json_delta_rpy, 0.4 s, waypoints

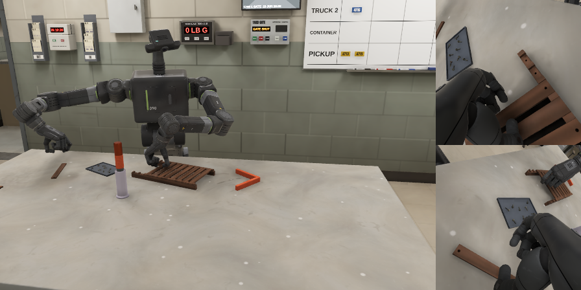R 400 -448 76, 0 0 -100, -1 100 0, 18, tips 17 24 106, 17 70 108, 6 43 74, -10 40 66, -21 39 60. L 493 -6 19, 11 14 -98, 56 81 18, 16, tips 17 -25 107, 17 -68 108, 7 -43 74, -10 -40 66, -21 -39 60. Base. Camera 2030 73 618, -94 11 -31, 12 99 -1

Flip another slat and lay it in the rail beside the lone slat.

{"right": {"position": {"x": -0.1, "y": -0.1, "z": 0.1}, "thumb": {"thumb_x": -0.8, "thumb_y": 0.3, "thumb_z": 0.8}, "index": {"index_x": -0.1, "index_y": 0.0, "index_z": -0.1}, "middle": {"middle_x": 0.0, "middle_y": 0.1, "middle_z": -0.2}, "ring": {"ring_x": 0.0, "ring_y": 0.1, "ring_z": -0.3}, "little": {"little_x": 0.1, "little_y": 0.0, "little_z": 0.0}}, "left": {"position": {"x": -0.3, "y": 0.2, "z": 24.0}, "rotation": {"roll": -0.1, "pitch": 0.0, "yaw": 0.0}, "grip": 0.16, "thumb": {"thumb_x": 0.0, "thumb_y": -0.8, "thumb_z": -0.5}, "index": {"index_x": 0.0, "index_y": -0.6, "index_z": 0.0}, "middle": {"middle_x": 0.0, "middle_y": 0.0, "middle_z": 0.1}, "ring": {"ring_x": 0.0, "ring_y": 0.0, "ring_z": 0.1}, "little": {"little_x": -0.2, "little_y": 0.5, "little_z": 0.0}}, "base": {"forward": 0.1, "left": 0.1, "turn_left": 0.0}}
